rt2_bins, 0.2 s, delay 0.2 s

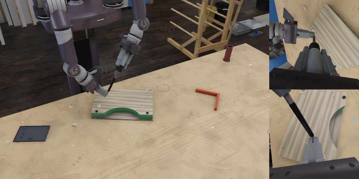R 476 -56 105, 12 60 -79, 99 -14 5, 2. L 448 56 230, 20 -60 -77, 6 80 -60, 32. Base. Camera 1415 -361 899, -70 35 -62, 46 89 -1

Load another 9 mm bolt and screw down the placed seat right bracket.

0 127 128 129 128 128 128 255 128 128 128 128 128 128 195 128 128 128
